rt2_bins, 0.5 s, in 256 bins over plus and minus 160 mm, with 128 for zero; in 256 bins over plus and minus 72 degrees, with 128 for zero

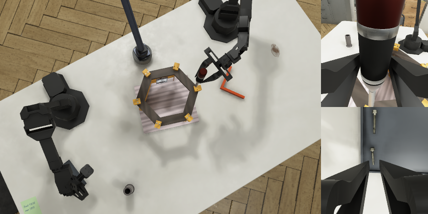R 424 -577 36, -1 0 -100, -96 -27 1, 12. L 321 103 349, 9 -95 -31, -100 -10 0, 30. Camera 515 -192 1414, -16 10 -98, 50 87 0

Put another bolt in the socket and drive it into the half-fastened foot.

0 128 128 127 128 128 128 209 128 129 127 128 128 128 157
